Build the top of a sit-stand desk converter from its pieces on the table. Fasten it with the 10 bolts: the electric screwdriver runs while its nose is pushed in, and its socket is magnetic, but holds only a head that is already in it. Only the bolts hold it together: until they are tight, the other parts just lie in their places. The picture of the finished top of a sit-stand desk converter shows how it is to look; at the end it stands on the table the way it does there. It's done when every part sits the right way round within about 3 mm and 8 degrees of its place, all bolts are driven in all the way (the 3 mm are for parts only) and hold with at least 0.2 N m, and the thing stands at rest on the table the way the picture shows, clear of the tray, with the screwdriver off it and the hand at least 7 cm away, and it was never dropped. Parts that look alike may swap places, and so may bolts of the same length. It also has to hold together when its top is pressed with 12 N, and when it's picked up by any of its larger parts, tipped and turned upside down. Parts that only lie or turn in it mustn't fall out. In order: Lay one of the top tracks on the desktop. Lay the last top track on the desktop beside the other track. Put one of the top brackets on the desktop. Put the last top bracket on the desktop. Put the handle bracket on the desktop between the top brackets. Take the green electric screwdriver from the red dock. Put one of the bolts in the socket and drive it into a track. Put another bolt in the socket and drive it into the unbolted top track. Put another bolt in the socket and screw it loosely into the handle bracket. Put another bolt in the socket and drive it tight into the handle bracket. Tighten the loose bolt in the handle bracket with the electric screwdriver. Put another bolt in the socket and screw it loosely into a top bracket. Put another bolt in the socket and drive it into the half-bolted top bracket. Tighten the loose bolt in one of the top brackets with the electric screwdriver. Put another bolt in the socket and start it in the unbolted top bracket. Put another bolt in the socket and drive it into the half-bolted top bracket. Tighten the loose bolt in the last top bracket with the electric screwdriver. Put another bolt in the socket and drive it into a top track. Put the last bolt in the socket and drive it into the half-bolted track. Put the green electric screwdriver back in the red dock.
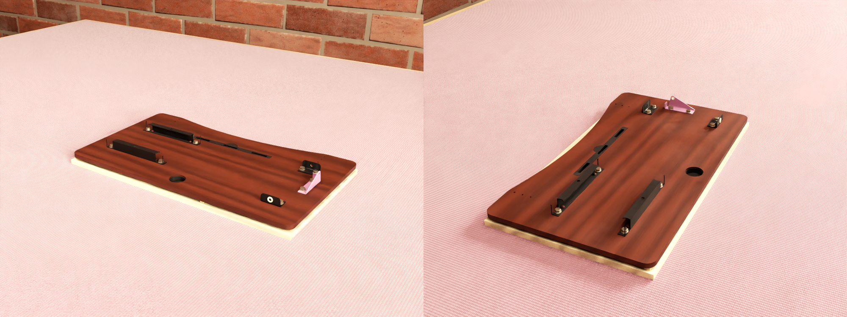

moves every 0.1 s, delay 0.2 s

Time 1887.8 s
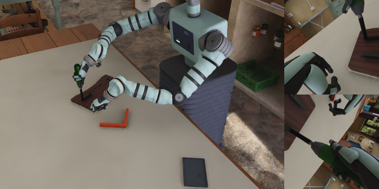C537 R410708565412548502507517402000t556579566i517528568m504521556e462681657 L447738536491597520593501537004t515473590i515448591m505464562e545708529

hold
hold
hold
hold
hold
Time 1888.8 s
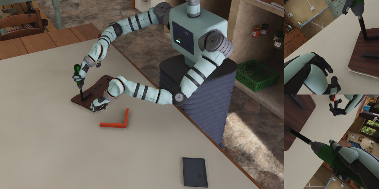C537 R410709565412548502507517402000t556579566i517528568m504521556e462681657 L447738536491597520593501537004t515473590i515448591m505464562e545708529

hold
hold
hold
hold
hold
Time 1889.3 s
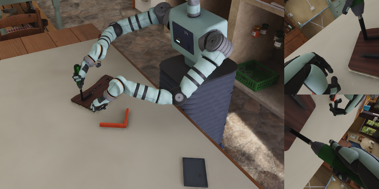C537 R410709565412548502507517402000t556579566i517528568m504521556e462681657 L447738536491597520593501537004t515473590i515448591m505464562e545708529

hold
hold
hold
hold
hold
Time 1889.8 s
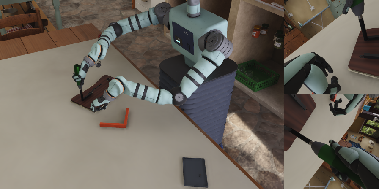C537 R409709565412548502507517402000t557579566i517528569m504521556e462681657 L447738536491597520593501537004t515473590i515448591m505464562e545708529

hold
hold
hold
hold
hold
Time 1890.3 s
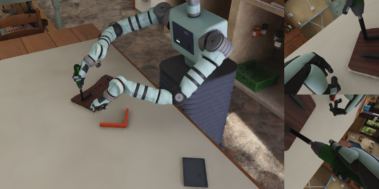C537 R410709565412548502507517402000t557579566i517528569m504521556e462681657 L447738536491597520593501537004t515473590i515448591m505464562e545708529

hold
hold
R501485501
R500427500e490460499
R501394500
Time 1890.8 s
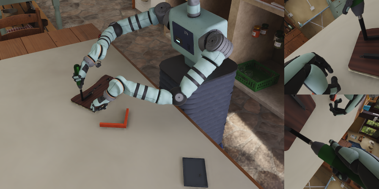C537 R410708565412548502507517402000t557579566i517528569m504521556e462681657 L447738536491597520593501537004t515473590i515448591m505464562e545708529

R504475502
R504563501 L503498501
R500558501
R500517500
hold
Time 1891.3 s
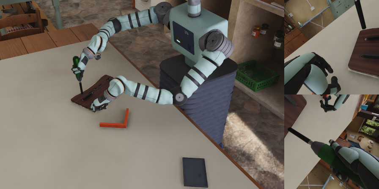C537 R410701565412547502507518402000t557579566i517528569m504521556e460675658 L447738536491597520593501537004t515473590i515448591m505464562e545708529

hold
hold
hold
hold
hold
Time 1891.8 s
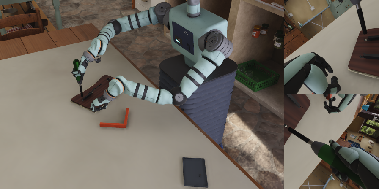C537 R410702565412547502507517402000t557579566i517528569m504521556e461677658 L447738536491597520593501537004t515473590i515448591m505464562e545708529

hold
R502497501
hold
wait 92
R502497500 L503493499500499500500
R502496500 L504488498
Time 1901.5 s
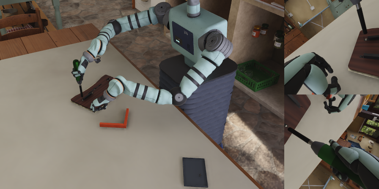C537 R409702565412547502507517402000t557579566i517528569m504521556e461677658 L446738536491597520593501537004t515473590i515448591m505464562e545708529

R502495500 L507485493500496499500
R502495500 L511483487500493498500
R503494500 L516486479500490497500
R504493500 L521491472500486497500
R505491500500499500500 L524495467499484496500
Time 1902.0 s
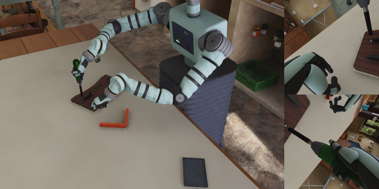C537 R409701565412547502507517402000t557579566i517528569m504521556e461677658 L449733533491598520590499543004t515473590i515448591m505464562e546708527

R506490500 L525497466499483496500
R508489500 L525498466499483496500
R510487500 L525498466499483495500
R511486501500499500500 L526498466499482495500e507501493
R513486500 L526498466499482496500
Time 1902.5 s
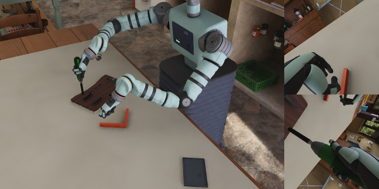C537 R412697565412547501508517402000t557579566i517528569m504521556e461675658 L461731515492598517573494568004t515473590i515448591m505464562e553711524

R515485500 L526498465499482496500
R517484500499499500500 L526498465499482496500
R519484500 L526498466499483496500
R520484499 L526499466498483496500
R521484499500499499500 L528499468498482497500e506499493
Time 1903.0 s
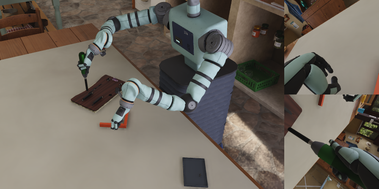C537 R419690565411546499509517402000t557579566i517528569m504521556e460673660 L475730496494599514546490588004t515473590i515448591m505464562e557713521

R522484499 L530498469498482497500
R522484500500499500500e498491497 L532498471498482497500
R522484500500499500500 L533498474499482497500
R522485500501499499500 L534499475499483497500
R522485499 L534499475498483497500
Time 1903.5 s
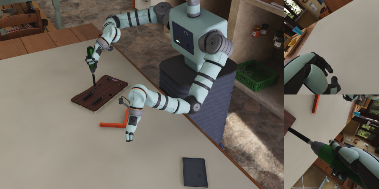C537 R430683564411546497511516402000t557579566i517528569m504521556e459670659 L490730477496599510514491599004t515473590i515448591m505464562e561714519

R522485499500499500500 L534499475498482496500e506499495
R522485499 L534499475498482497500
R520487500500499499500 L534498475498482497500
R518488500 L534498475498482497500
R516488500 L534498475498483498500
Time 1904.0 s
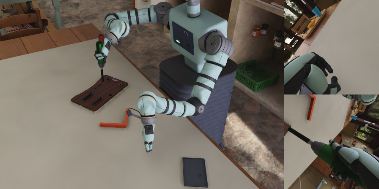C537 R441675563411546496513517402000t557579566i517528569m504521556e459666656 L509730463498600507480493598004t515473590i515448591m505464562e565715517

R515489501500499500500 L535499475497483498500e508495489
R513490501 L535500476497482498500
R511491500 L535499477498482498500
R508493501 L536500482498483498500
R506495501 L538501488497483498500
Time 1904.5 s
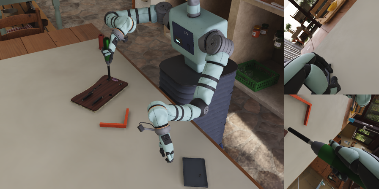C537 R450670563411546494515517403000t557579566i517528569m504521556e459663653 L528731448500600503448497585004t515473590i515448591m505464562e569714514

R505495501 L540502495497482498500
R505496501 L541503500497482498500e510507503
L539505502498484499500
R502497501 L536506503498485499500
L530507504498488498500
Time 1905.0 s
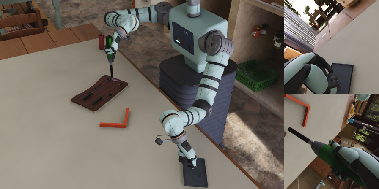C537 R453669563411546494515517403000t557579566i517528569m504521556e459661651 L549733442502600500422502563004t515473590i515448591m505464562e573716513

L521509504499491499500
L512509503499495499500
L505507502499498499500
L502503501500499500500
R501497502 L501500501
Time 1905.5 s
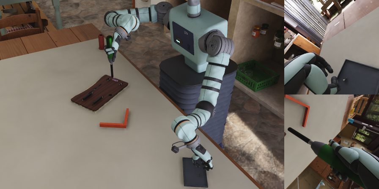C537 R453668563411546494515517403000t557579566i517528569m504521556e459661651 L563738443504600498411505546004t515473590i515448591m505464562e577719517

hold
hold
hold
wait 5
L500499501500498500500
L499502501500496499500
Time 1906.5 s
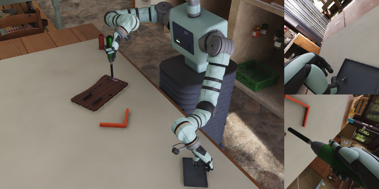C537 R453668563411546494515517403000t557579566i517528569m504521556e459661651 L564739443504600498411505545004t515473590i515448591m505464562e578719517

L499505500499493499500
L498508500499489500500
L498510500499488499500
L498511500499490499500e486494499
L499509500499494500500
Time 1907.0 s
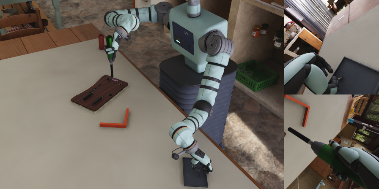C537 R453668563411546494515517403000t557579566i517528569m504521556e459661651 L563743442505600498406506533004t515473590i515448591m505464562e574718516

R501498502 L499505501499497500500
L501502501e496498501
L501501501
hold
hold
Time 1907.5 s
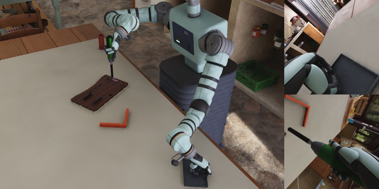C537 R453668563411546494515517403000t557579566i517528569m504521556e459661651 L562748442506600498403507525004t515473590i515448591m505464562e570716516

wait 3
L501499501
L501501501
L501501501
L501500502
L501501501
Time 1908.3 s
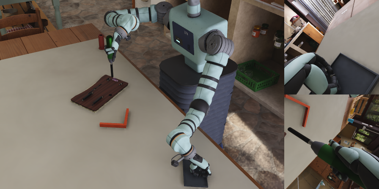C537 R453668563411546494515517403000t557579566i517528569m504521556e459661651 L562748442506600497403507525004t515473590i515448591m505464562e570716516

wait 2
Lt500501501
hold
Lt500501502
hold
Lt500498501i500503500
Lt500496501i500504501
L501500501i500505500
L501498501i501505500
Lt500497500i501505500
L501499501t500497500i501505500
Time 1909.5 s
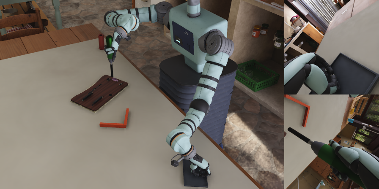C537 R453668563411546494515517403000t557579566i517528569m504521556e459661651 L562748442506600497403507525000t515470590i515452592m505464562e570716516

L501500502t500497500
Lt500501500i500501500
Lt500499499i500501499m500499499
Lm501500498
hold
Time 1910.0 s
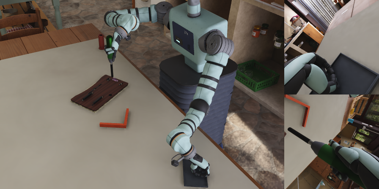C537 R453668563411546494515517403000t557579566i517528569m504521556e459661651 L562748442506600497403507525000t515467591i516456592m505464562e570716516

L500499501m500500498
L501497501m500500498
L501494501t501500500
L501497501
hold
